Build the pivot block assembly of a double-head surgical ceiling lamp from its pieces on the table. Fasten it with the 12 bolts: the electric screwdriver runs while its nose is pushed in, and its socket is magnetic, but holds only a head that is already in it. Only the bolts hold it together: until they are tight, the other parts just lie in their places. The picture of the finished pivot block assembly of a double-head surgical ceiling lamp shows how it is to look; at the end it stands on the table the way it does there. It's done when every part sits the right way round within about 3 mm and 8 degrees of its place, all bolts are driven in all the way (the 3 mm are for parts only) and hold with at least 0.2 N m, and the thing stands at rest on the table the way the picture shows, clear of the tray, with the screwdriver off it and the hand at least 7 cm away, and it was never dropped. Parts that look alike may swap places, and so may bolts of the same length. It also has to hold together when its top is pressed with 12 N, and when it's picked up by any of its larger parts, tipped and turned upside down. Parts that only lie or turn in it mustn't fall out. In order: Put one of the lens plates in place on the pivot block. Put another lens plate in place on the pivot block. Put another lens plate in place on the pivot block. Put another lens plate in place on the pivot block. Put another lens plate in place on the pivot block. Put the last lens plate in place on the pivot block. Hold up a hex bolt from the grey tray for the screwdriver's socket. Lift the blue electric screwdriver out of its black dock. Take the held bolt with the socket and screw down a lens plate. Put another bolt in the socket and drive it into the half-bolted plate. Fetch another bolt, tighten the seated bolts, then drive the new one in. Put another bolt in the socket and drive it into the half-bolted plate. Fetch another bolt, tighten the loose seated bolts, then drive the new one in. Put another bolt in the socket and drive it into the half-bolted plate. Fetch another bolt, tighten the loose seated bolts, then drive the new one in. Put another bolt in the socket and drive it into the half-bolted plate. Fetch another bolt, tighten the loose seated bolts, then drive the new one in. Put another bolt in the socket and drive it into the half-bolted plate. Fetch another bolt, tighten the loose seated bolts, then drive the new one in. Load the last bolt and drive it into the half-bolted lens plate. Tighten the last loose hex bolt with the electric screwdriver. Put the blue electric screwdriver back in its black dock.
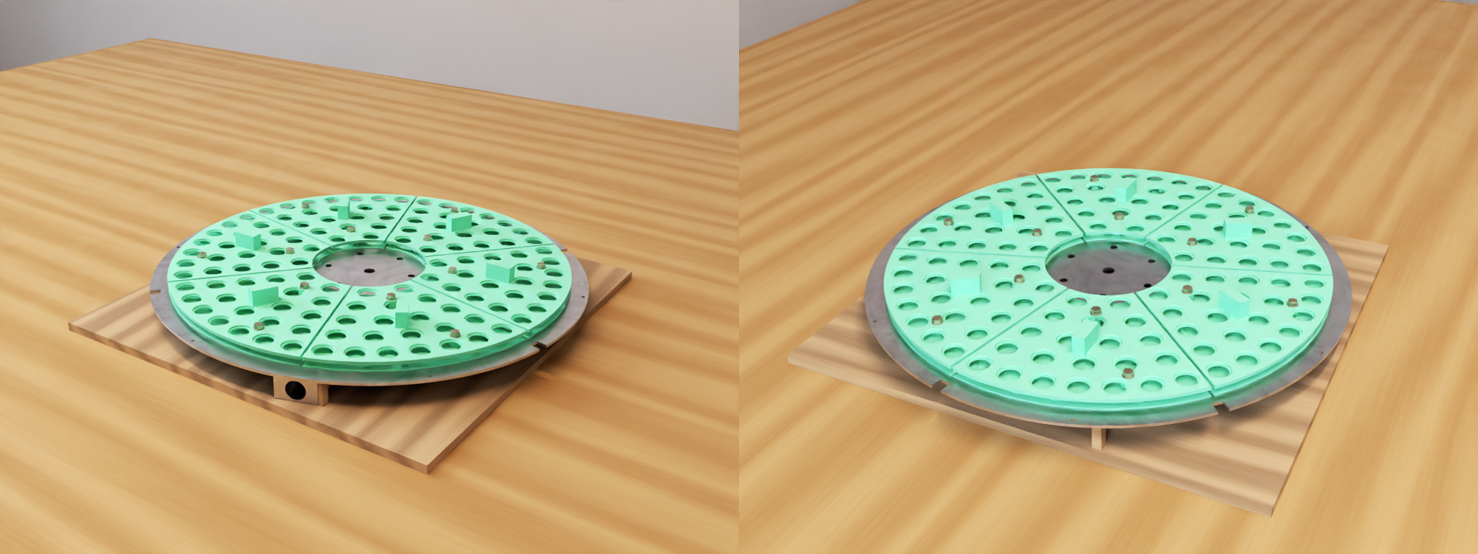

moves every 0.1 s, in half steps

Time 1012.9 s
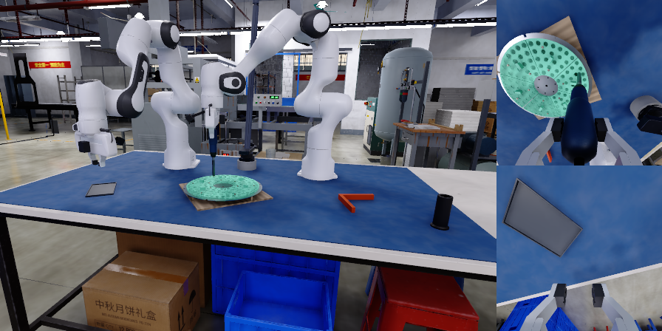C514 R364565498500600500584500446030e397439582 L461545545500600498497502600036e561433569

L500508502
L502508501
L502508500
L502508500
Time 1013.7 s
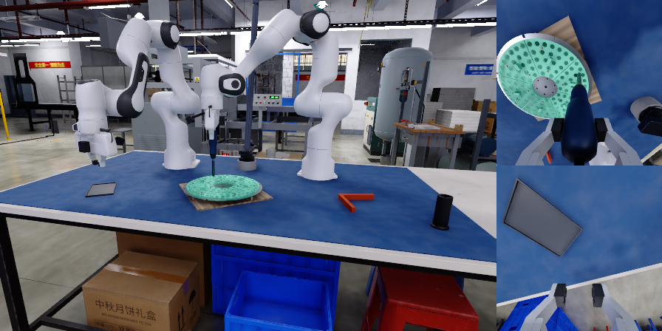C514 R364565498500600500584500446030e397439582 L461546545499600499497501600036e561434568

hold
hold
hold
hold
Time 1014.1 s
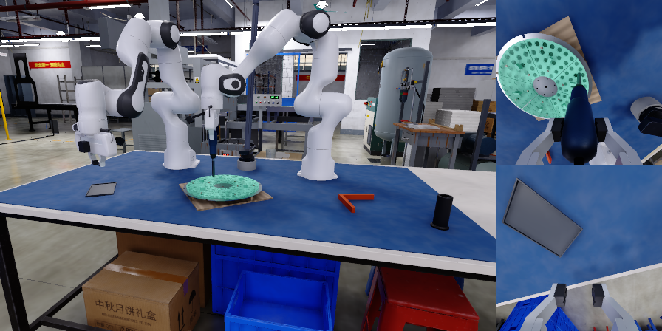C514 R364565498500600500584500446030e397439582 L461546545499600498497502600036e561434568

hold
L502508500
hold
hold
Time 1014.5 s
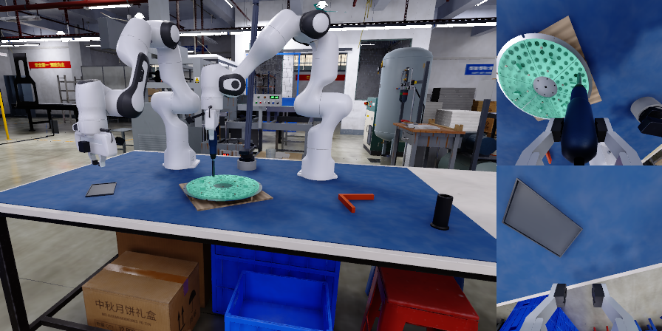C514 R364565498500600500584500446030e397439582 L461547545499600498497502600036e560434568

hold
hold
L502508501
hold
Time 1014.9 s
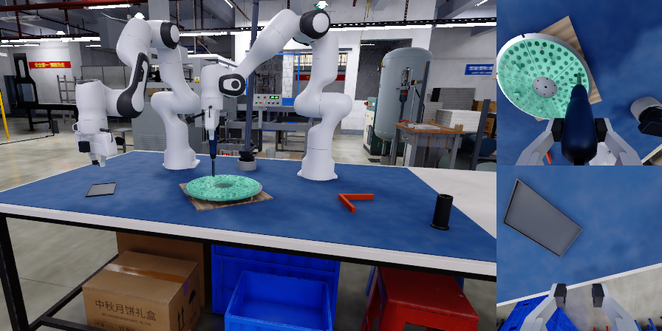C514 R364565498500600500584500446030e397439582 L461547545499600498497502600036e560434568

hold
hold
hold
hold
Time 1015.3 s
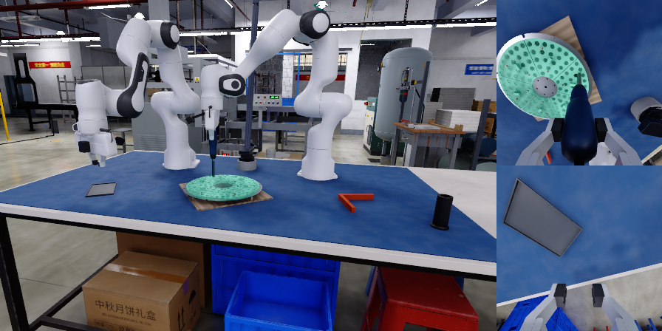C514 R364565498500600500584500446030e397439582 L461547545499600498497502600036e560434568

hold
hold
hold
hold
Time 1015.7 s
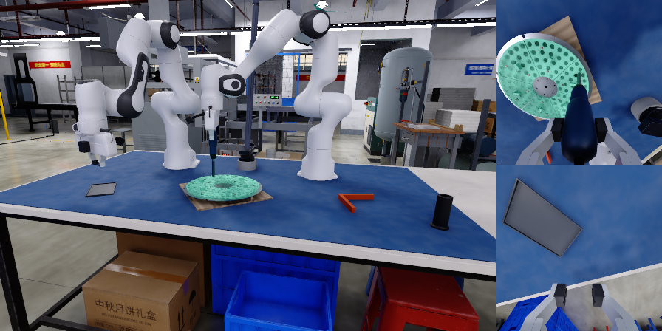C514 R364565498500600500584500446030e397439582 L461547545499600498497502600036e560434568

hold
hold
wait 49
L502500501
L502494501
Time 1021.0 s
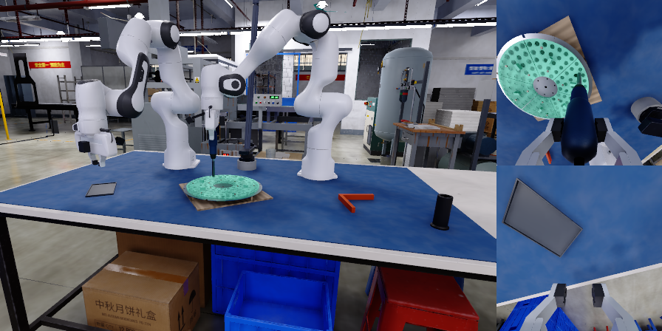C514 R364565498500600500584500446030e397439582 L461546545499600498497502600036e561434568

L502482501
L502466500
L513458493500498498500
L533462482500494500500
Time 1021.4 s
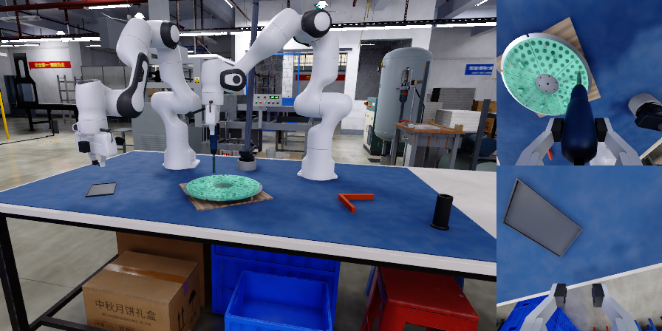C514 R364565498500600500584500446030e397439582 L463541545500600498497502600036e563433574

L556468470500490500500
L576472459500486500500
L587472452498484500500
L589472452500484498500e540506571
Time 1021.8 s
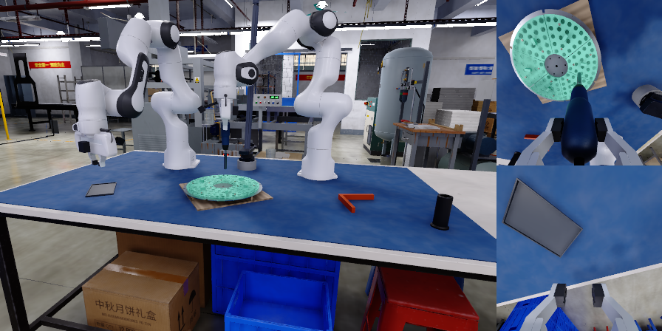C514 R364565498500600500584500446030e397439582 L477535536498600498488501599036e573432589

L590472454500484498500
L590474455500484498500
L592474455500484498500
L592474453500484498500
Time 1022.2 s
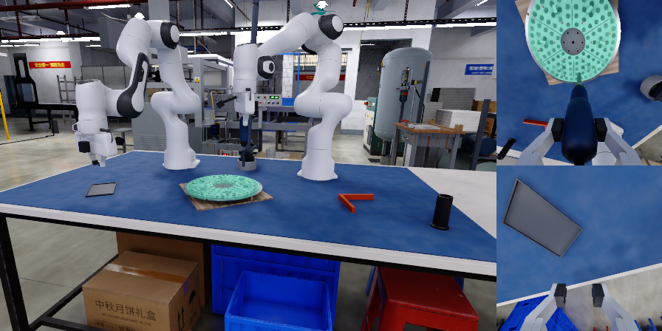C514 R364565498500600500584500446030e397439582 L497529526499600498476501597036e581434601

L591476451500484498500
L591478451500484498500
L591482451500484498500
L591486451500484498500e499510523
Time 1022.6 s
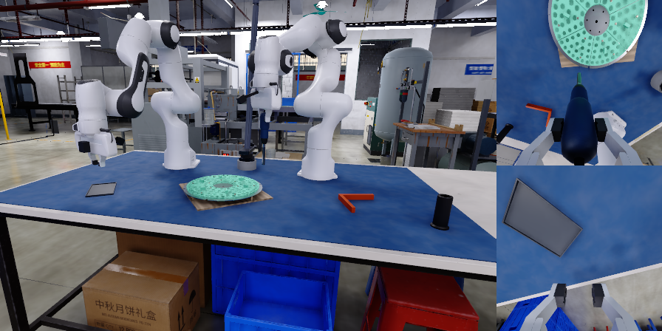C514 R364565498500600500584500446030e397439582 L516525516499600498465501594036e585437608

L593492451500484498500
L594494448500484498500
L594496448500484498500
L593496451500484498500
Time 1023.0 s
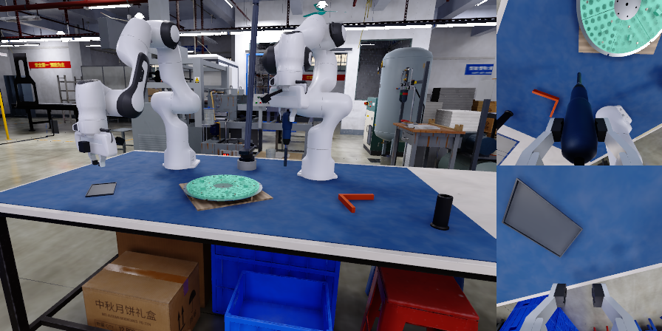C514 R364565498500600500584500446030e397439582 L536524505499600499454501589036e584438610

L591496451500482498500
L593496451500482498500
L593496451500484498500
L595498450500484498500e480488470
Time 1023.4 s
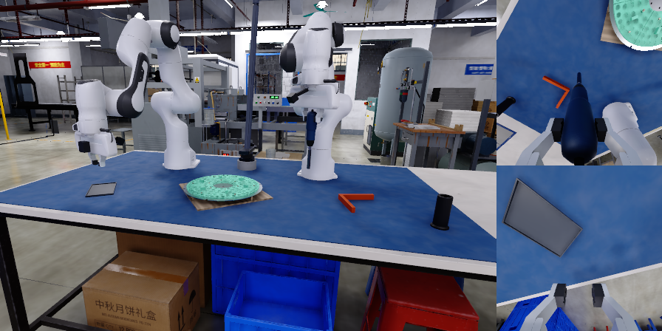C514 R364565498500600500584500446030e397439582 L555523494499600499444500583036e582436607

L595498450500484498500
L593496451500484498500
L593496451500484498500
L594496448500482498500
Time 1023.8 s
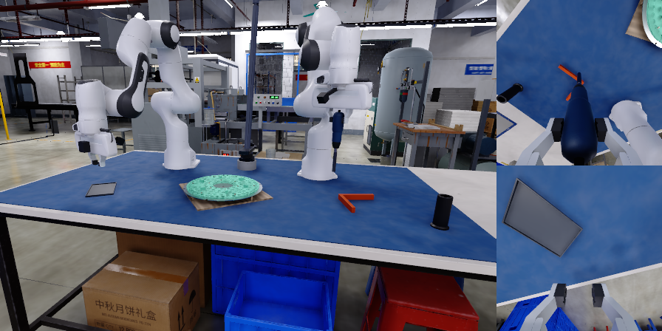C514 R364565498500600500584500446030e397439582 L572523485499600499436500577036e580433598

L594498448500482498500
L594498448500484498500
L595500450500484498500
L595498450500484498500
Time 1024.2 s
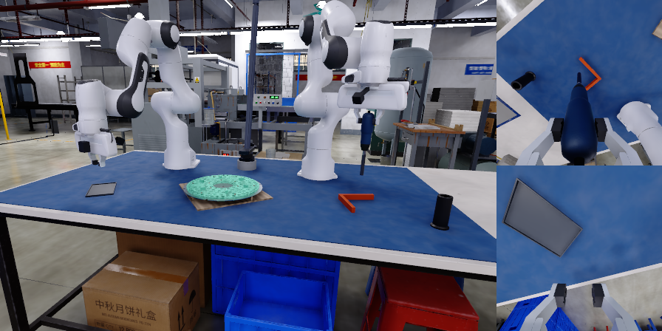C514 R364565498500600500584500446030e397439582 L592522474499600499427500568036e581431585

L593498451500484498500
L593498451500484498500
L593498451500484498500
L593498451500484500500
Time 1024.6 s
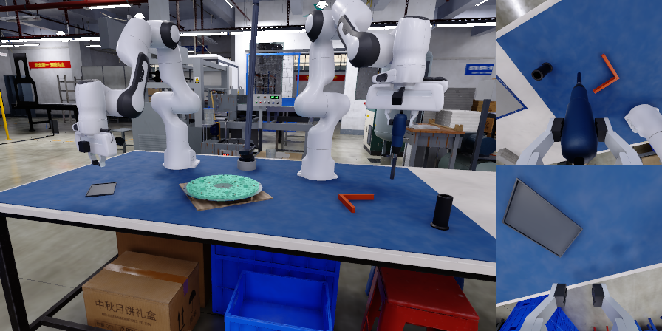C514 R364565498500600500584500446030e397439582 L612522463500600499419500559036e585431571

L593496449500484500500
L593496451500484498500
L586496454498484499500
L574498459498486499500
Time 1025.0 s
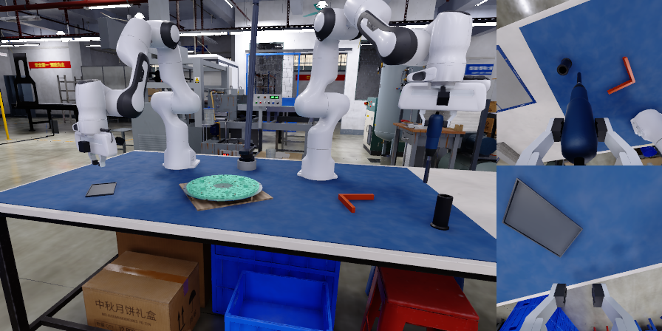C514 R364565498500600500584500446030e397439582 L634522451499600499412500548036e590433557

L558500467500490498500
L542502477500494498500
L525506486500496500500
L511512493
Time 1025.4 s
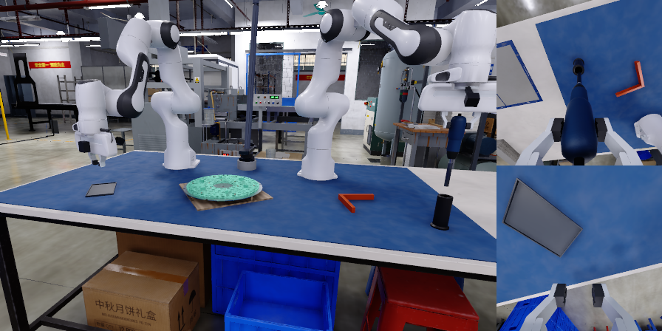C514 R364565498500600500584500446030e397439582 L643522445500600499409500543036e593436549

L501510498
L500504500
hold
hold
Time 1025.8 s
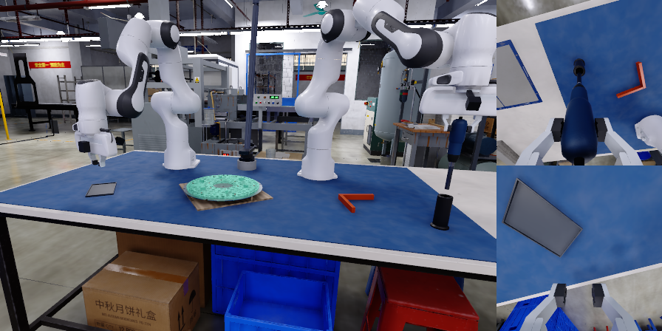C514 R364565498500600500584500446030e397439582 L644524445500600499409500542036e594436549

hold
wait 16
L500504500
L500516500
L500532500
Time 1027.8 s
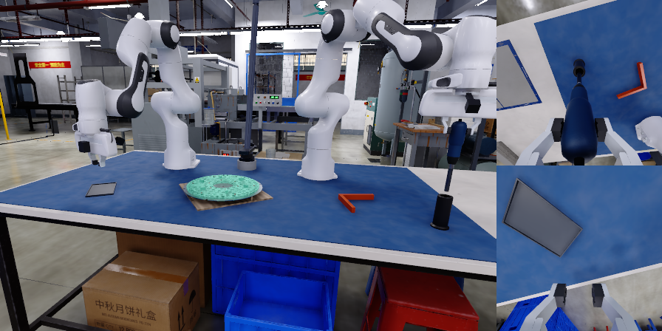C514 R364565498500600500584500446030e397439582 L644527445500600499409500542036e594436548

L500542500
L500548500
L502550500
L502550501
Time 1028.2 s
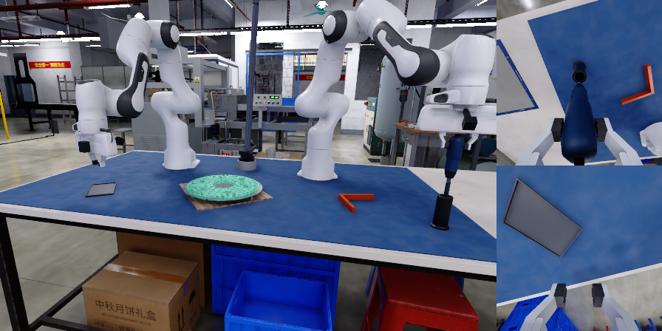C514 R364565498500600500584500446030e397439582 L644537445500600499409500542036e595438544

L500550502
L498544500
L498538500
L500530500
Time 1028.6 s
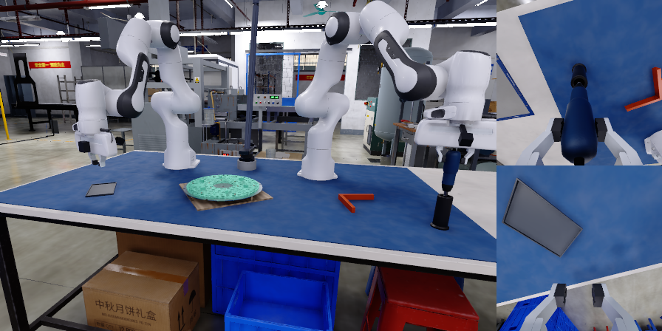C514 R364565498500600500584500446030e397439582 L644547445500600499409500542036e596440540

L500526500
L500520500
L500514500
L500508500
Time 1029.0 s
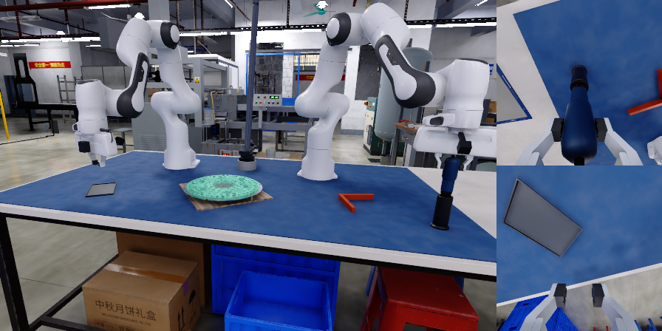C514 R364565498500600500584500446030e397439582 L644551445500600499409500542036e597441538

L500506500
L500504502
L500504502
hold
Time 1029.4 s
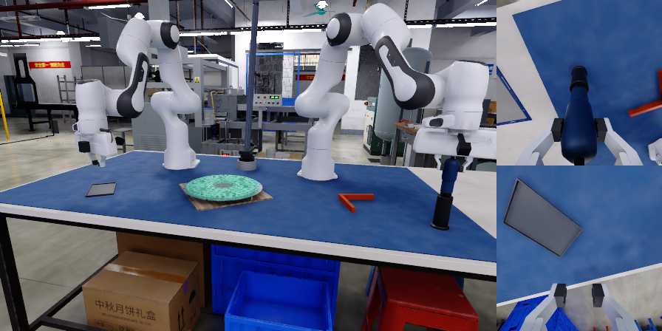C514 R364565498500600500584500446030e397439582 L643552445499600499410500543036e597442538

L500504502
hold
hold
L501504504500500500524
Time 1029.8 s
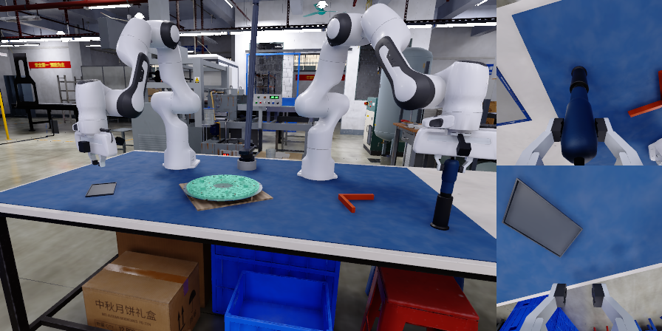C514 R364565498500600500584500446030e397439582 L643552445499600498410500543036e597442537

hold
hold
hold
hold
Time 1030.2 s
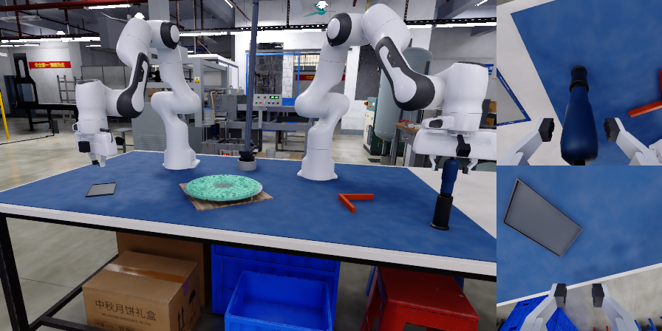C514 R364565498500600500584500446030e397439582 L644553445499600498410500543060e597442537

hold
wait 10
L500494500
L500480498
L500460498
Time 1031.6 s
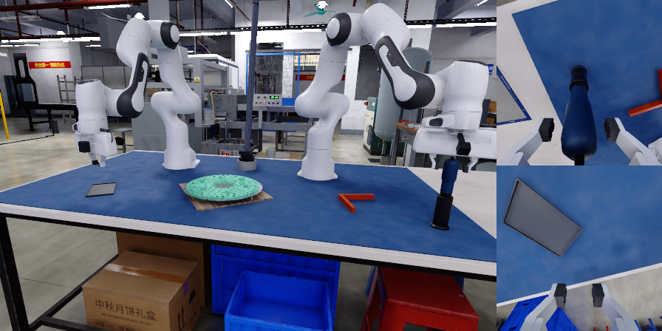C514 R364565498500600500584500446030e397439582 L643551445499600498409500543060e597441538

L500440500
L502426500
L500428500
L498442500502500500500
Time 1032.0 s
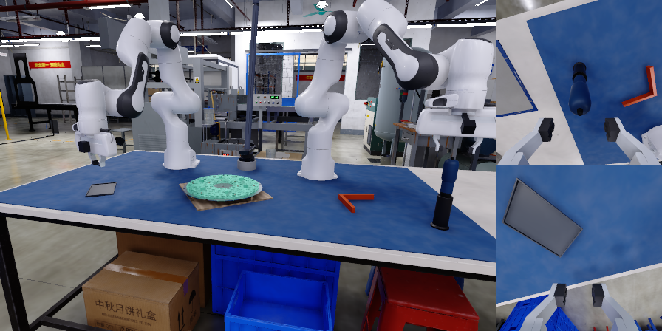C514 R364565498500600500584500446030e397439582 L644539445500600498410500543060e595438544

L500462500
L500478500
L500492500
hold
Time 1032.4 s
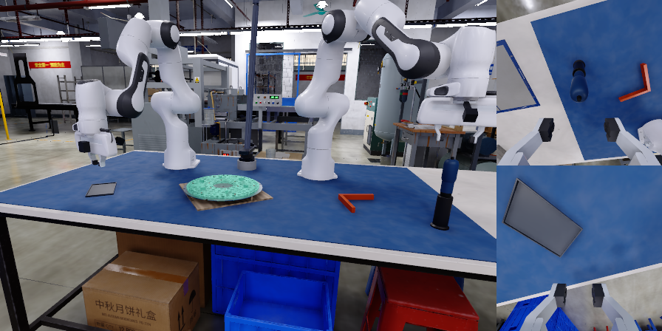C514 R364565498500600500584500446030e397439582 L643531445500600499409500542060e594437547

hold
hold
hold
hold
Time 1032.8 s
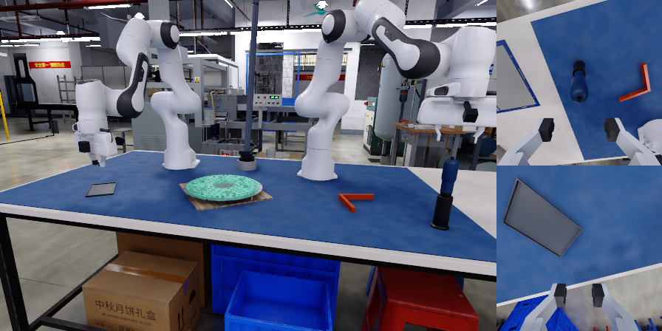C514 R364565498500600500584500446030e397439582 L643531445500600499409500543060e594437546

hold
hold
hold
hold
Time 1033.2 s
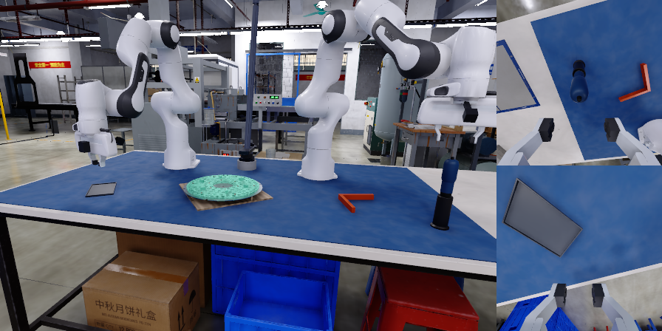C514 R364565498500600500584500446030e397439582 L643531445500600499409500543060e594437546

done
